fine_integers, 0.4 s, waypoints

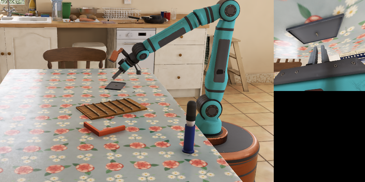R 501 -384 820, 40 -55 -74, 80 60 0, 12. Base. Camera 1828 1266 1395, -64 -70 -30, -74 67 3
50148,-38440,81997,10952,21836,-4318,1212,0,0,0

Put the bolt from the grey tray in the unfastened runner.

49345,-37078,77780,10802,21913,-4263,1212,3,4,1
